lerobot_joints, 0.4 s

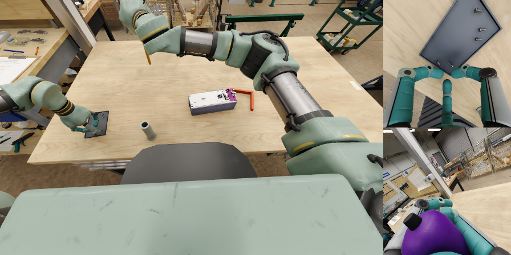R joints 88 3 -82 91 21 -68 -108, 657 190 395, 87 50 0, 23 -40 -89, 12, tips 0 3 135, -14 -8 57, 19 -12 85. L joints 103 75 -124 110 -116 80 1, 397 434 40, 1 -3 -100, 98 -19 1, 17, tips 0 17 132, 14 -8 132, -14 -8 133. Torso joints 306. Base. Camera 92 0 563, 49 -3 -87, -5 -100 0
{"right_j1.pos": 87.5, "right_j2.pos": 2.9, "right_j3.pos": -81.6, "right_j4.pos": 90.8, "right_j5.pos": 21.2, "right_j6.pos": -68.0, "right_j7.pos": -108.3, "right_grip.pos": 8, "right_thumb_x.pos": 0.0, "right_thumb_y.pos": 3.2, "right_thumb_z.pos": 135.5, "right_index_x.pos": -13.9, "right_index_y.pos": -8.4, "right_index_z.pos": 57.2, "right_middle_x.pos": 18.7, "right_middle_y.pos": -12.2, "right_middle_z.pos": 85.4, "left_j1.pos": 103.0, "left_j2.pos": 74.5, "left_j3.pos": -123.7, "left_j4.pos": 109.7, "left_j5.pos": -115.8, "left_j6.pos": 79.8, "left_j7.pos": 0.8, "left_grip.pos": 12, "left_thumb_x.pos": 0.0, "left_thumb_y.pos": 16.6, "left_thumb_z.pos": 132.5, "left_index_x.pos": 14.0, "left_index_y.pos": -8.2, "left_index_z.pos": 132.4, "left_middle_x.pos": -13.9, "left_middle_y.pos": -8.0, "left_middle_z.pos": 132.9, "t1.pos": 306.1, "forward.pos": 0.0, "left.pos": 0.0, "turn_left.pos": 0.0}

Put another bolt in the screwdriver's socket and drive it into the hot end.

{"right_j1.pos": 87.9, "right_j2.pos": 2.9, "right_j3.pos": -81.6, "right_j4.pos": 90.8, "right_j5.pos": 22.0, "right_j6.pos": -68.1, "right_j7.pos": -108.6, "right_grip.pos": 0, "right_thumb_x.pos": 0.0, "right_thumb_y.pos": 5.2, "right_thumb_z.pos": 134.9, "right_index_x.pos": 12.6, "right_index_y.pos": 11.7, "right_index_z.pos": 20.2, "right_middle_x.pos": -22.6, "right_middle_y.pos": 2.0, "right_middle_z.pos": 21.1, "left_j1.pos": 102.7, "left_j2.pos": 75.2, "left_j3.pos": -124.1, "left_j4.pos": 108.8, "left_j5.pos": -117.1, "left_j6.pos": 80.8, "left_j7.pos": 2.7, "left_grip.pos": 12, "left_thumb_x.pos": 0.0, "left_thumb_y.pos": 15.9, "left_thumb_z.pos": 132.4, "left_index_x.pos": 13.2, "left_index_y.pos": -7.7, "left_index_z.pos": 132.4, "left_middle_x.pos": -13.3, "left_middle_y.pos": -7.6, "left_middle_z.pos": 132.9, "t1.pos": 306.1, "forward.pos": 0.1, "left.pos": -0.1, "turn_left.pos": 0.0}
